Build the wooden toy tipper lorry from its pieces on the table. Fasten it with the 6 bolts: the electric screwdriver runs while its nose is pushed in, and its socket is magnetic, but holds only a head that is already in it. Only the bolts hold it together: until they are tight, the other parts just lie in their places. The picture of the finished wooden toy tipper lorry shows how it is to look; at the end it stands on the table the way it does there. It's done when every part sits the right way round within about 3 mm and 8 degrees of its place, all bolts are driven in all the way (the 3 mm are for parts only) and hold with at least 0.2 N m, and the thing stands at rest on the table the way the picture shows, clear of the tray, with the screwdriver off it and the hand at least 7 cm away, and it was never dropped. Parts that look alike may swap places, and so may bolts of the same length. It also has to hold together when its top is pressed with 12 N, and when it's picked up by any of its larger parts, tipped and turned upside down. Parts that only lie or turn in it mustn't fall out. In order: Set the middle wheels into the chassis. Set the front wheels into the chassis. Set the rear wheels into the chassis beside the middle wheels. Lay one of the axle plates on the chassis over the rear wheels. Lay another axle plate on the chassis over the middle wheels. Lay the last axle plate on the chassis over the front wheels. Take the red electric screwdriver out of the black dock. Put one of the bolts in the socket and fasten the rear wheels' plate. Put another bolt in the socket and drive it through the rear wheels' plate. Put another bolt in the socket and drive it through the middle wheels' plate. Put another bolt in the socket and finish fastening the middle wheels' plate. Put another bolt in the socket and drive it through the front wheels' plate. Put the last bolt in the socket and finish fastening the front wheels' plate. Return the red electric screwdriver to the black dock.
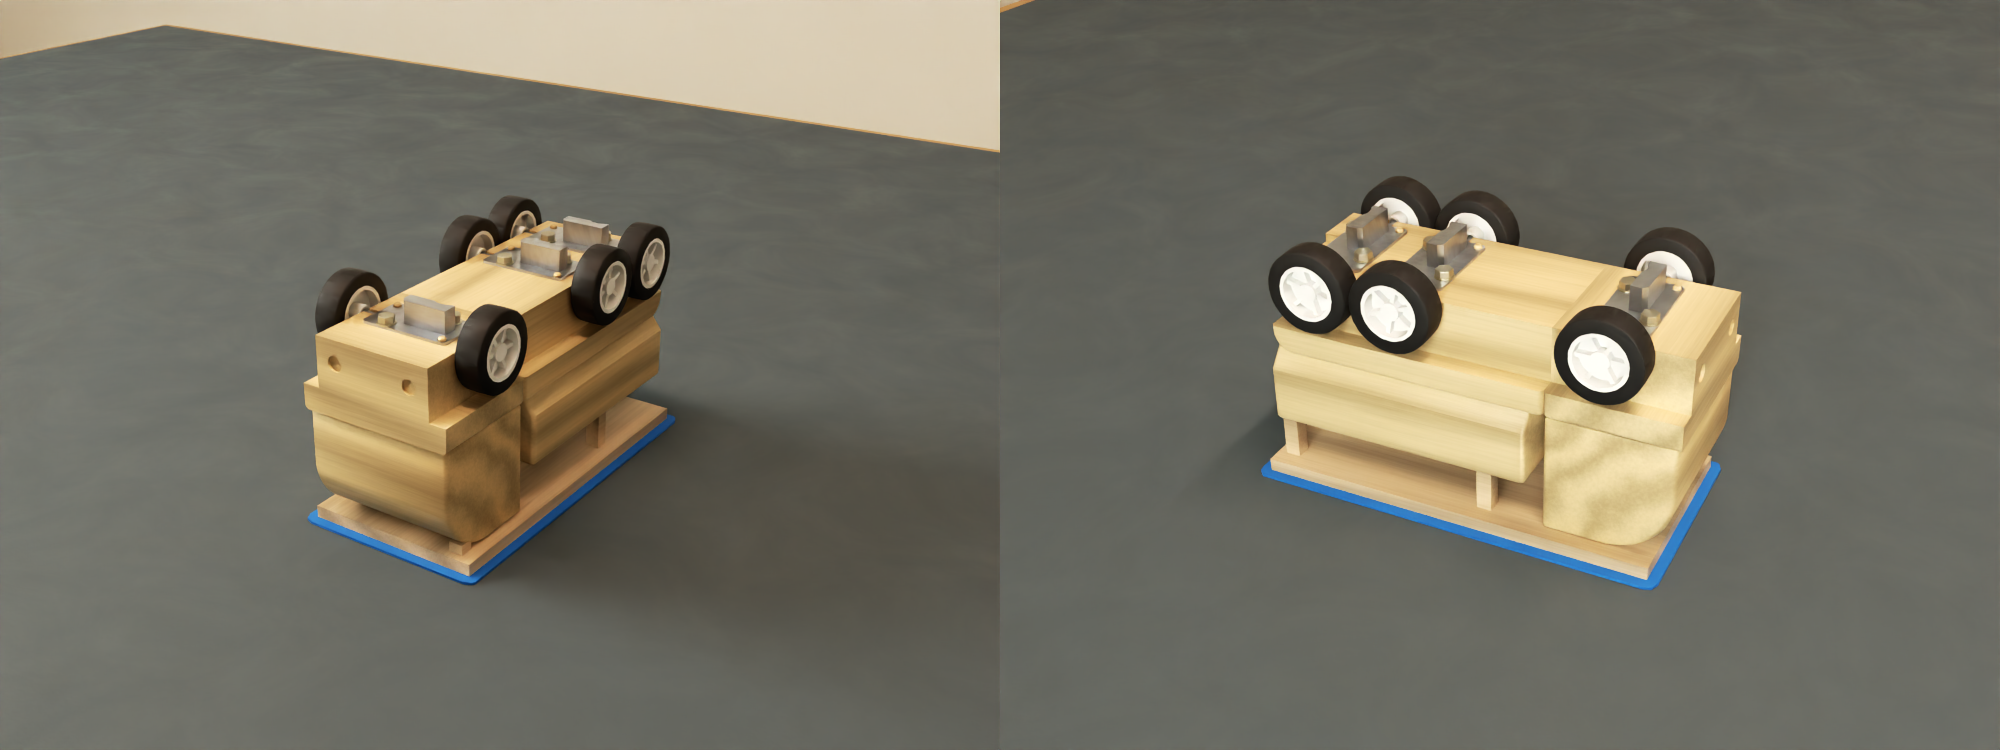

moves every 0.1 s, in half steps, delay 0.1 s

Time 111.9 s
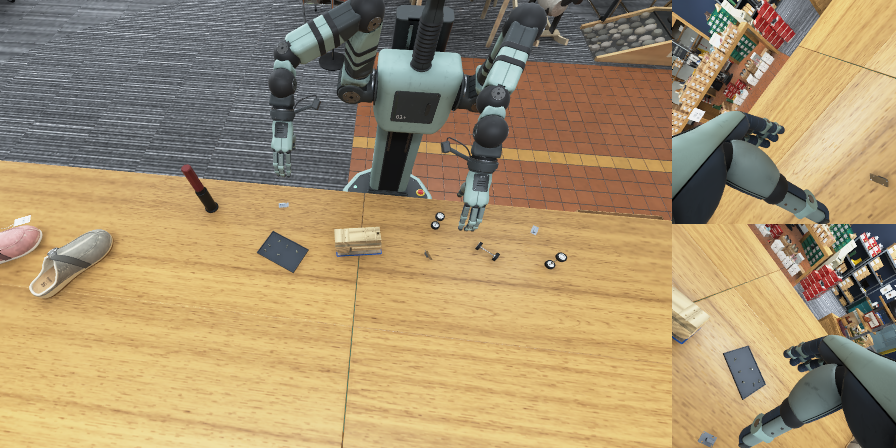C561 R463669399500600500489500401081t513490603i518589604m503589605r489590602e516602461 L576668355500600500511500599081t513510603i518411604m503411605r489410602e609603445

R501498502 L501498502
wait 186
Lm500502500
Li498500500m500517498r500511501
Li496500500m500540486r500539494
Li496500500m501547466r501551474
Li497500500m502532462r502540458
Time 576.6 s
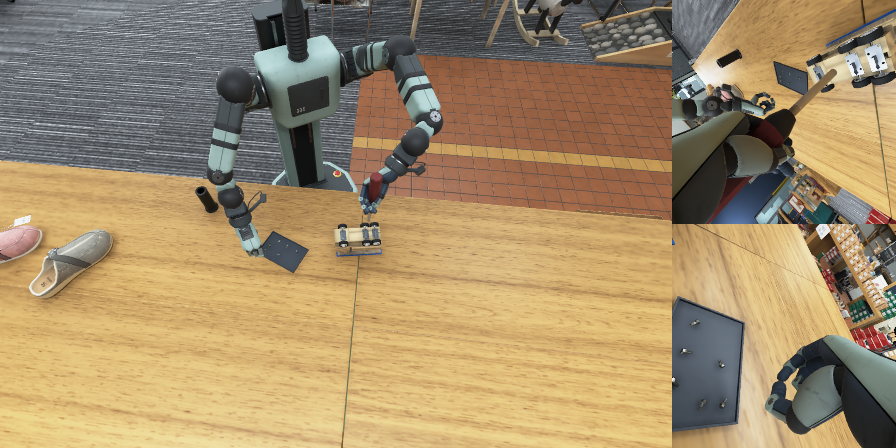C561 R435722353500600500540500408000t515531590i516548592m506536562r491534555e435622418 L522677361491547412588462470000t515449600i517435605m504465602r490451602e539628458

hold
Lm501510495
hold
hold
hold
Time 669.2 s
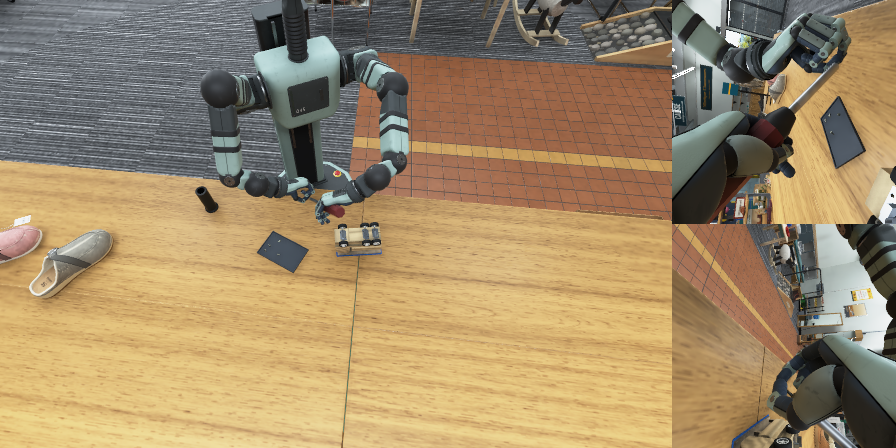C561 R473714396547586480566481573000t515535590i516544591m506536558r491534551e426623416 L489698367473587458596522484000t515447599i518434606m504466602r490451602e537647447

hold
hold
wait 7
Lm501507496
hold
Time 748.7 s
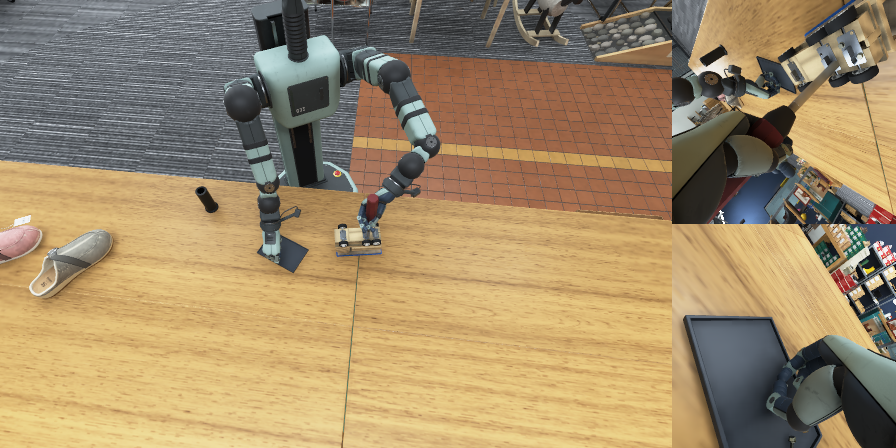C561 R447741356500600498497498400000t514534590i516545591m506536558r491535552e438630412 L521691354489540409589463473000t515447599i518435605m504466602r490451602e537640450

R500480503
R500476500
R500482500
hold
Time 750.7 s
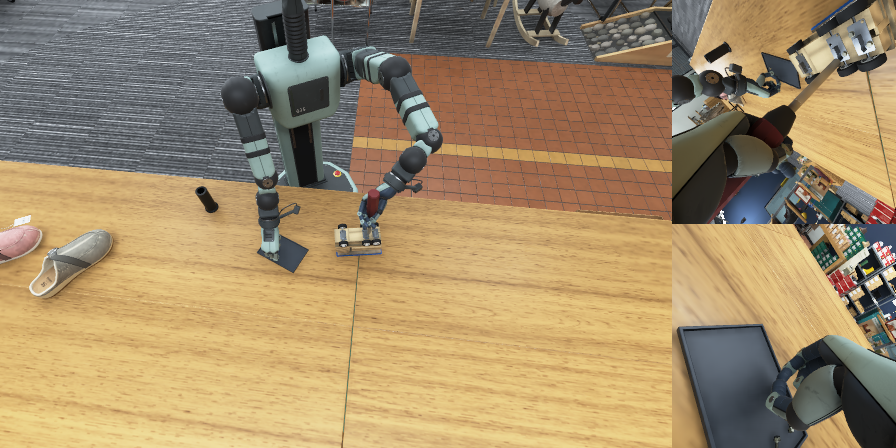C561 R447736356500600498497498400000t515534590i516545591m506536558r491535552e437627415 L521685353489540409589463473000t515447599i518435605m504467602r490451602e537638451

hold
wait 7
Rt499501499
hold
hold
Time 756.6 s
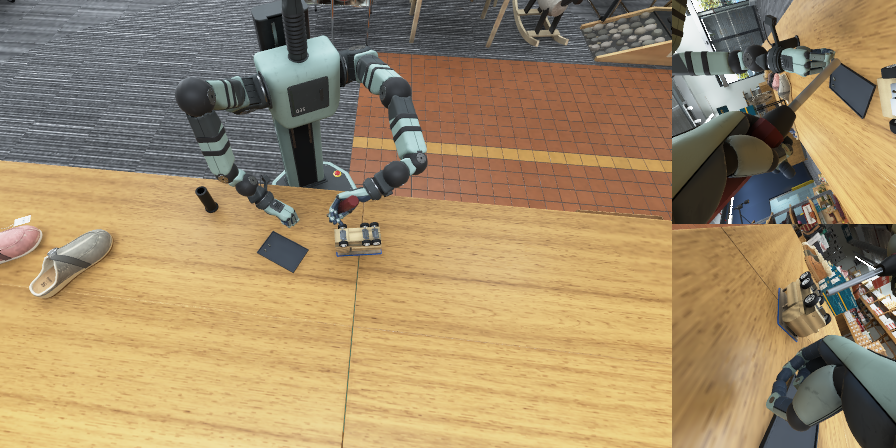C561 R456732383513598484594483471000t514534590i516545591m506536558r491535552e410626413 L497689359464559427592511463000t515447599i518435605m504467602r490451602e539651446

R515498544485446504500 L463510517515502516500
R515498544484444505500 L464512516515502516500
R514498545484444505500 L466510515514502514500
R515498544485444507500 L469510515513502513500
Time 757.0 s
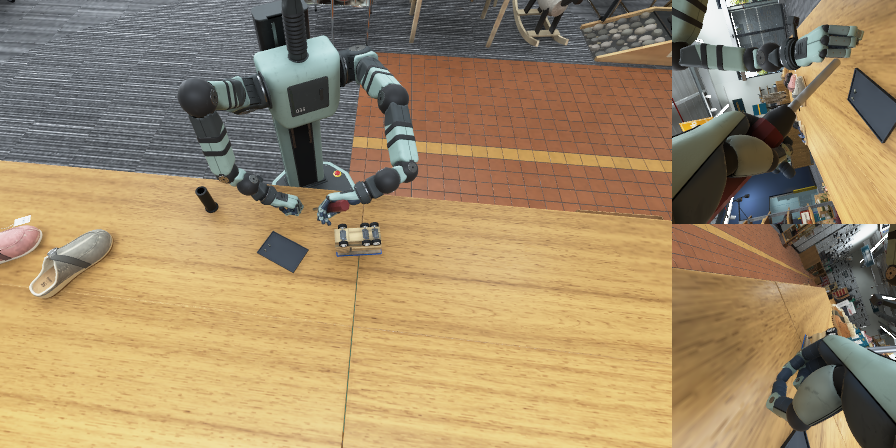C561 R460731392518596479598485514000t514534590i516545591m506536558r491535552e411626413 L489692362456562435590526464000t515447599i518435605m504467602r490451602e538655445

R514498543485446507500 L470508514512500511500
R515496544482446507500 L474508513510500510500
R517494543481448508500 L476506512509502508500
R520488528484456508500 L479506512509502508500
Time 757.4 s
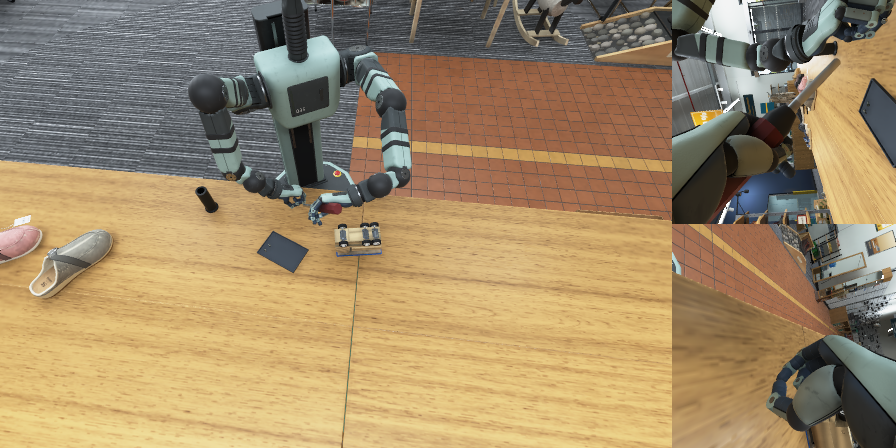C561 R463731401522594476585494553000t514534590i516545591m506536558r491535552e418624414 L483695363450563440587536466000t515447599i518435605m504467602r490451602e537658444

R522482508489468506500 L483506511508500506500
R523478487495482504500 L485504510507500505500
R521476475 L486502509505500503500
R513484481 L492500506503500503500
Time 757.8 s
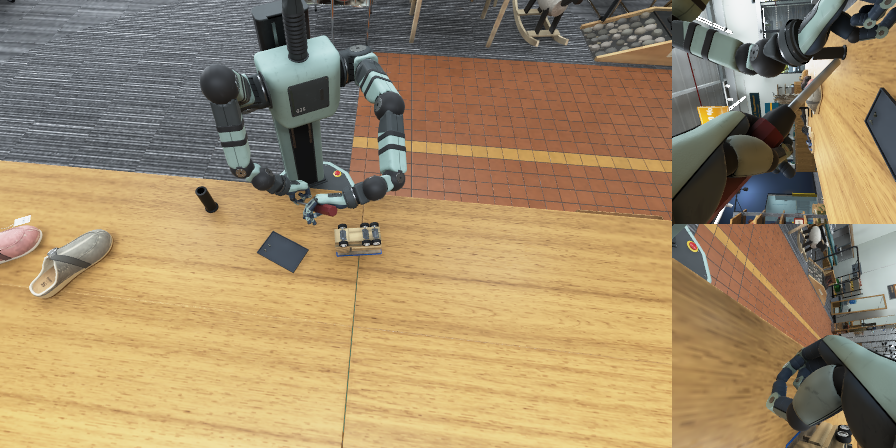C561 R467727401524594474572501569000t514534590i516545591m506536558r491535552e426621418 L479696365447564444585542468000t515447599i518435605m504467602r490451602e536660443

L497498505501500502500
R501498502
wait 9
Lt502475482
hold
hold
Lt503474480m501506497
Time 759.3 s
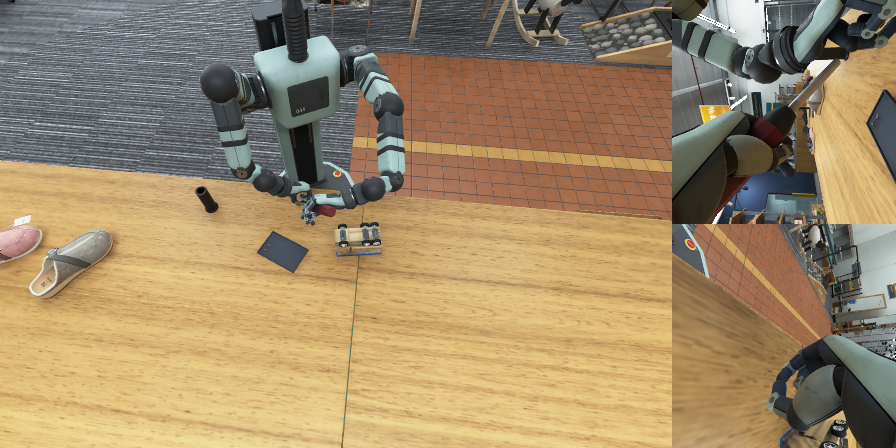C561 R469726399524594474572501569000t514534590i516545591m506536558r491535552e426620418 L478697365446564445584543468000t515448599i518435605m504467602r490451602e536661443

hold
hold
Lt502476482m501507496
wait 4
Rt501501500
Lm501508495
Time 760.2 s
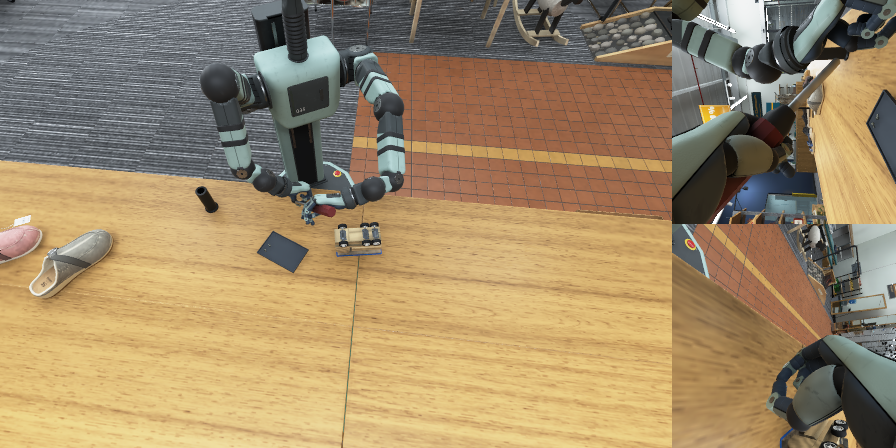C561 R469726399524594474572501569000t514534590i516545591m506536558r491535552e426620418 L478697365446564445584543468000t516446598i518435605m504466602r490451602e536661443

hold
hold
Rt500501499 Lm501507496
hold
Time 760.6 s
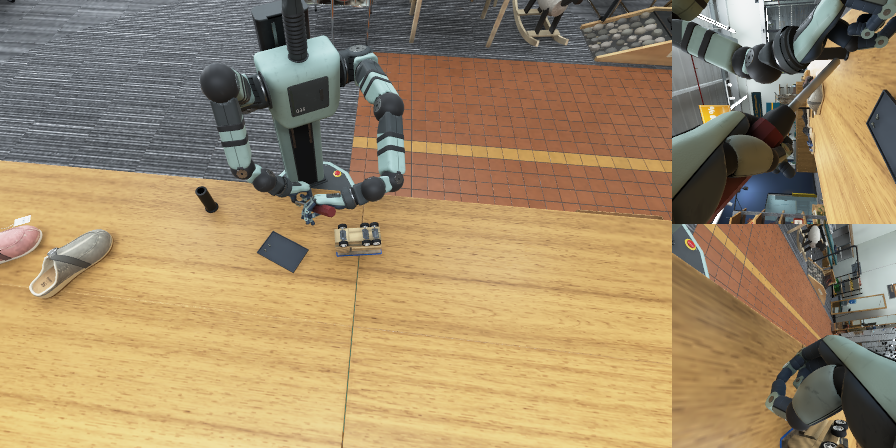C561 R469726399524594474572501569000t515533591i516545591m506536558r491535552e426620418 L478697365446564445584543468000t516446598i518435605m504467602r490451602e536661443

hold
Lt501476482
Ri500498499
hold
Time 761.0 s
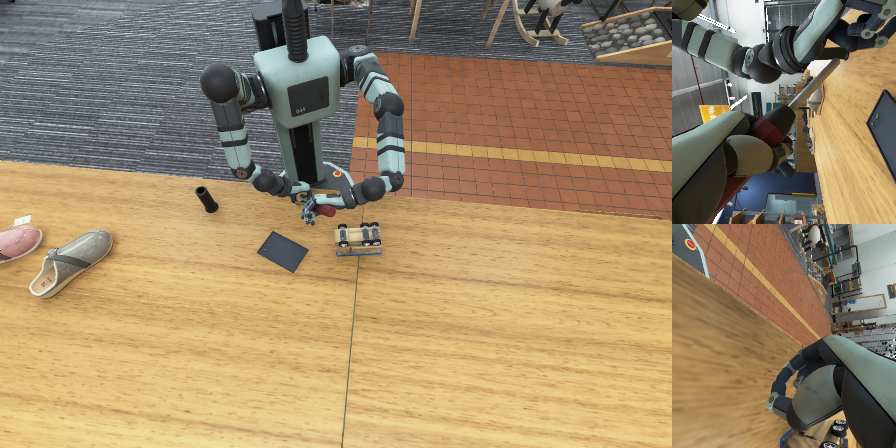C561 R469726399524594474572501569000t515533590i516544591m506536558r491535552e426620418 L478697365446564445584543468000t516446598i518435605m504467602r490451602e536661443

hold
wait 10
Rt499502499
hold
hold
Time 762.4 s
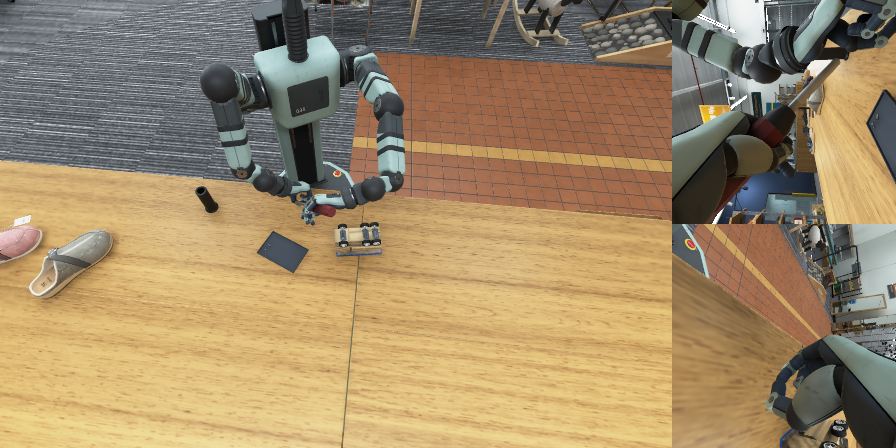C561 R469726399524594474572501569000t515533590i516544591m506536558r491535552e426620418 L478697365446564445584543468000t515447599i518435605m504467602r490451602e536661443

hold
R495490504
R485472504
R477456498
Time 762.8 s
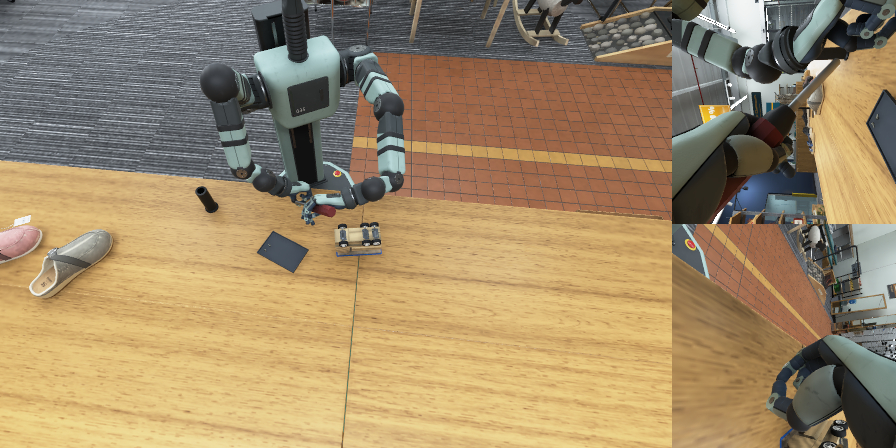C561 R468725399524594474572501569000t514533590i516544591m506536558r491535552e426620419 L478697365446564445584543468000t515447599i518435605m504467602r490451602e536661443

R473452486
R474460475
R480474470
R490484475
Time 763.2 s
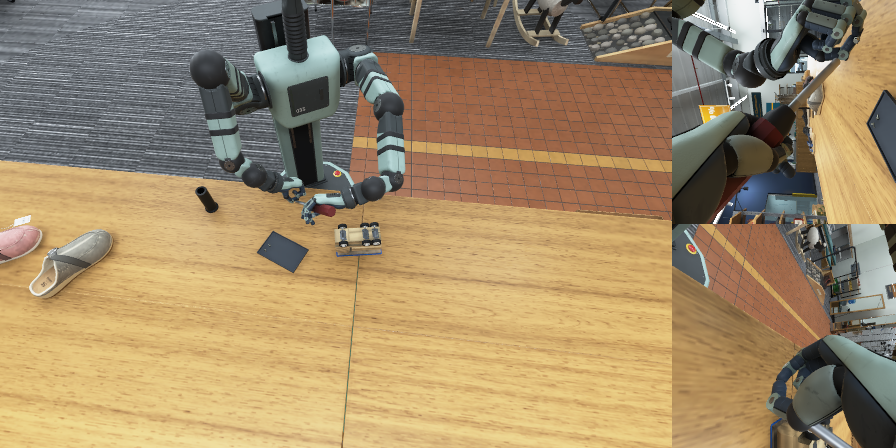C561 R463716396524594474573501569000t514533590i516544591m506536558r491535552e420615423 L478697365446564445584543468000t515447599i518435605m504467602r490451602e536661443

R496494488
L502496506
R501496504
R501496504
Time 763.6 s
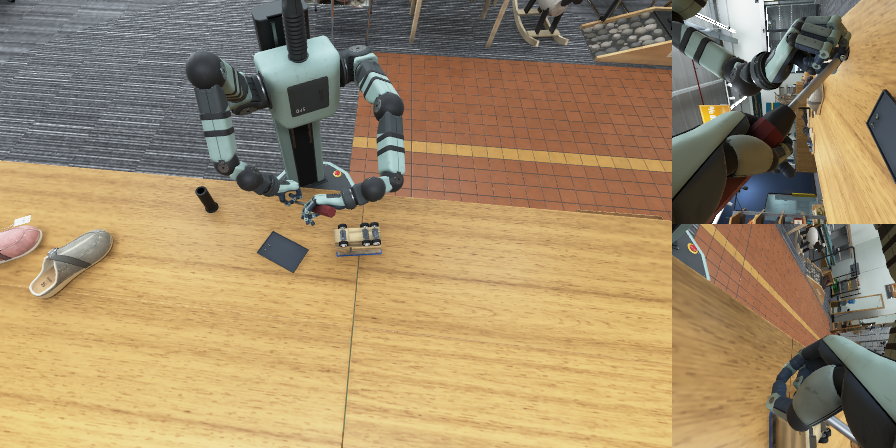C561 R461715392524594474572501569000t514533590i516544591m506536558r491535552e418615423 L478697365446564445584543468000t515447598i518435605m504467602r490451602e536661443

hold
hold
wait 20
Rt501502499
hold
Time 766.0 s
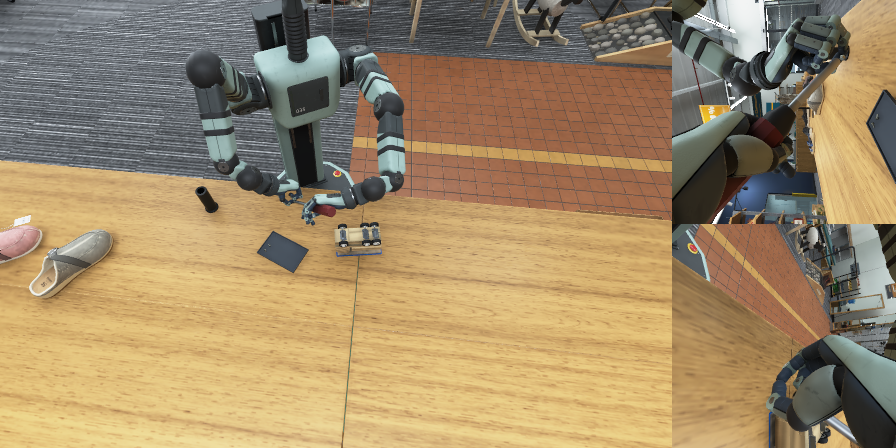C561 R461715392524594474573501569000t514533590i516544591m506536558r491535552e418615423 L478697365446564445584543468000t515447598i518435605m504467602r490451602e536661443

hold
R501500502
Ri500499500
hold
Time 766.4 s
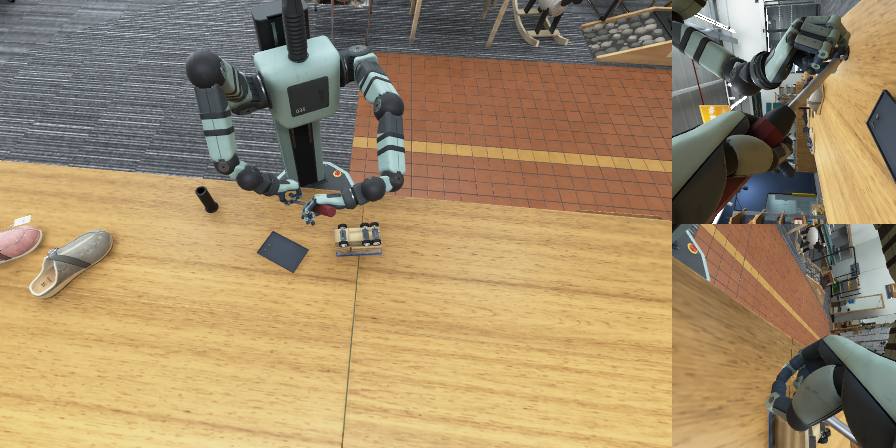C561 R461715392524594474573501569000t515533590i516544591m506536558r491535552e418615423 L478697365446564445584543468000t515447598i518435605m504467602r490451602e536661443

hold
Ri500498499
hold
hold
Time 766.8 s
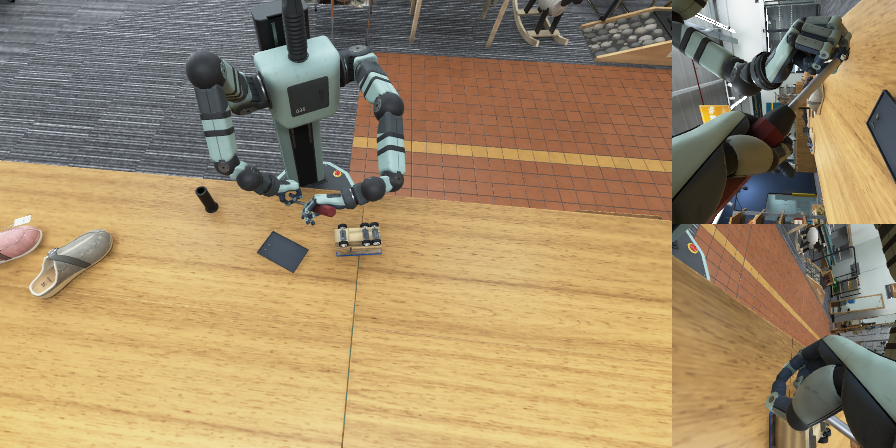C561 R461715392524594474573501569000t515534590i516545592m506536558r491535552e418615423 L478697365446564445584543468000t515447598i518435605m504467602r490451602e536661443

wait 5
Rt500501499
hold
hold
hold
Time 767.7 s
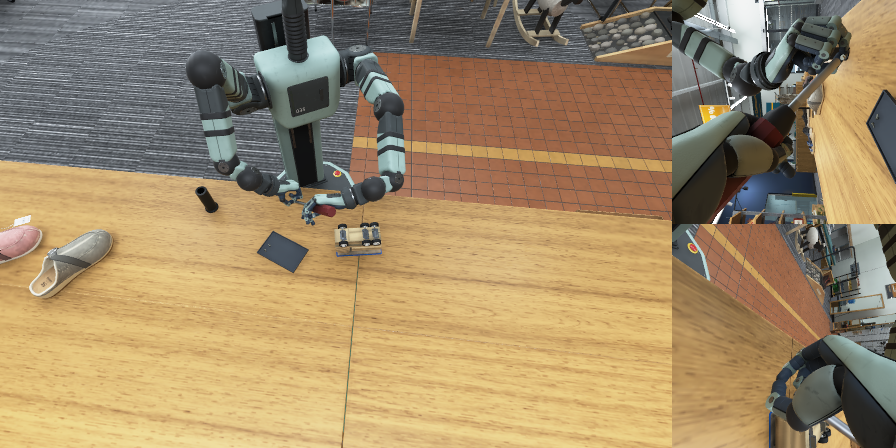C561 R461715392524594474573501569000t515533590i516544591m506536558r491535552e418615423 L478697365446564445584543468000t515447598i518435605m504467602r490451602e536661443

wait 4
R500498503498502501500
R502498506492508509500
R503498507483516517500
R505496509476520522500
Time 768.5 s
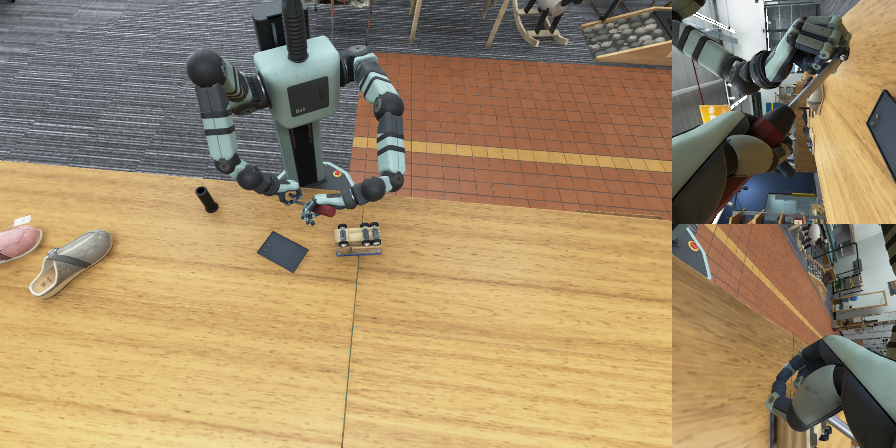C561 R461715392520594471574504567000t515533590i516544591m506536558r491535552e420614425 L478697365447564445584543468000t515447599i518435605m504467602r490451602e536661443

R503496507475520523500
R501498504481514515500
hold
hold
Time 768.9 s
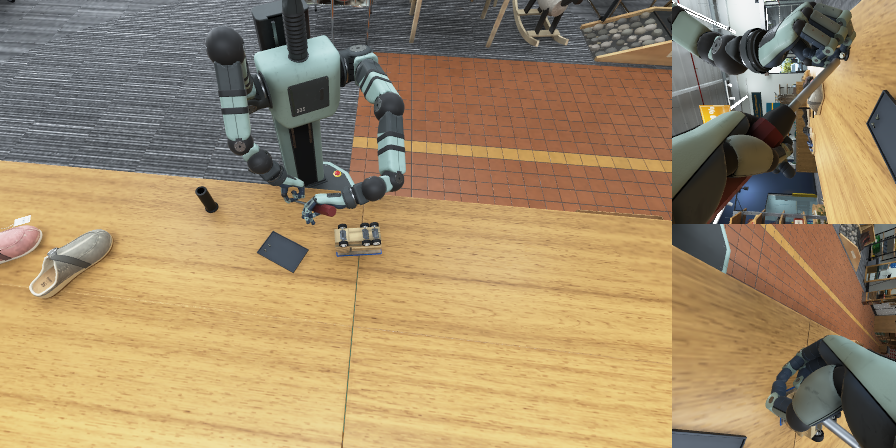C561 R461714393503589455580525554000t515533590i516544591m506536558r491535552e431608435 L478696365446564445584543468000t515447598i518435605m504467602r490451602e536661443

Lt501476482
hold
R501498504
hold
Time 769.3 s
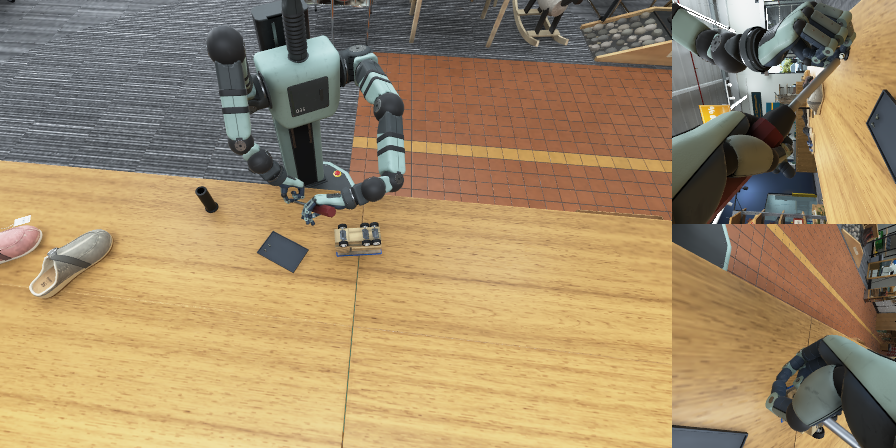C561 R461715392502589454580526554000t515533590i516544591m506536558r491535552e431608435 L478697365446564445584543468000t515447598i518435605m504467602r490451602e536661443

hold
hold
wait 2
Rt499501500
hold
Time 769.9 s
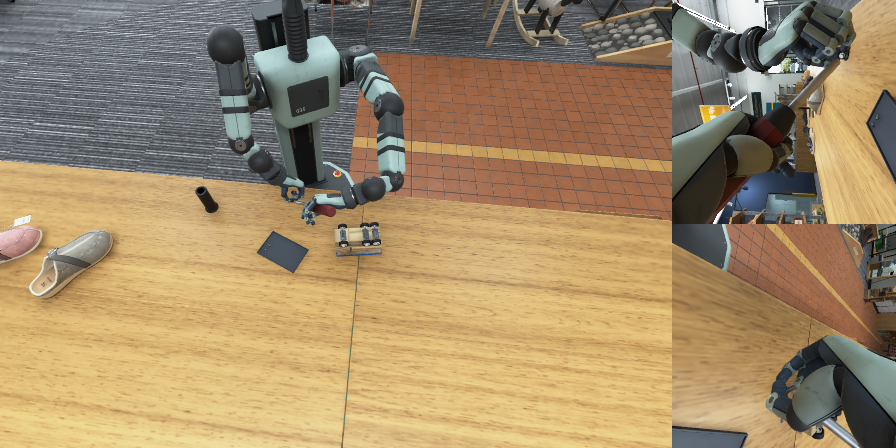C561 R461714393502589454580525554000t515533590i516544591m506536558r491535552e431608435 L478697365446564445584543468000t515447598i518435605m504467602r490451602e536661443

hold
hold
hold
hold
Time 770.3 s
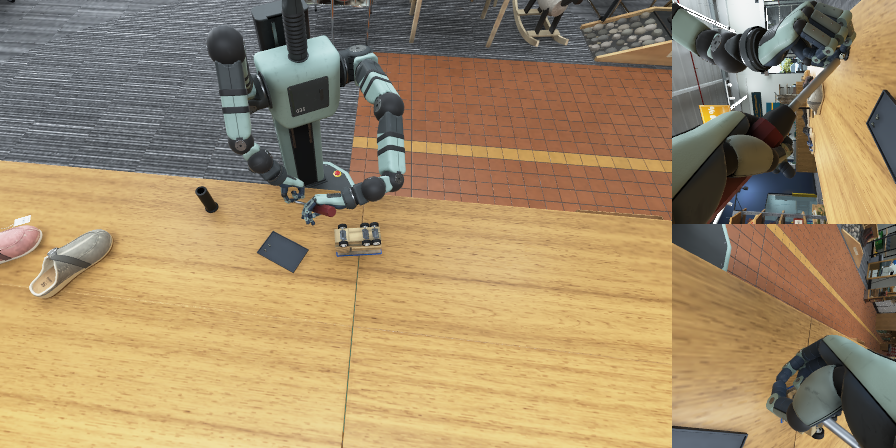C561 R461715393502589454580525554000t514533590i516544591m506536558r491535552e431608435 L478697365446564445584543468000t515447598i518435605m504467602r490451602e536661443

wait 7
Rt501502500
hold
hold
Rt500502499
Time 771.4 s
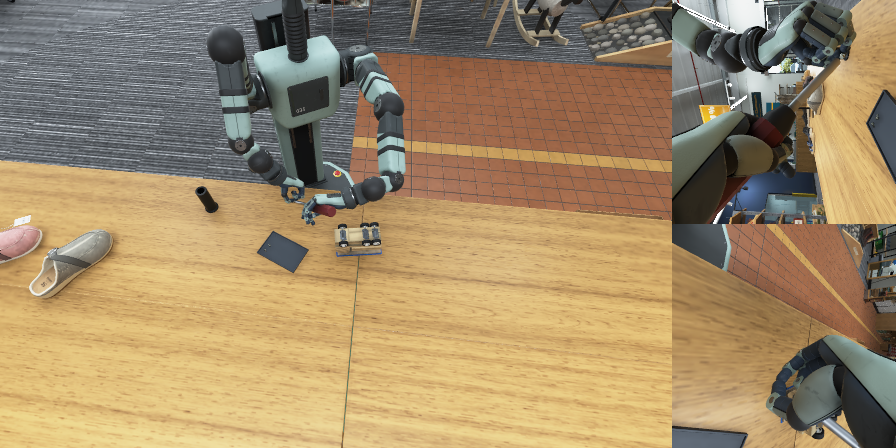C561 R461714393502589454580525554000t515533591i516544592m506536558r491535552e431608435 L478697365446564445584543468000t515447598i518435605m504467602r490451602e536661443

Ri501497498
hold
hold
hold
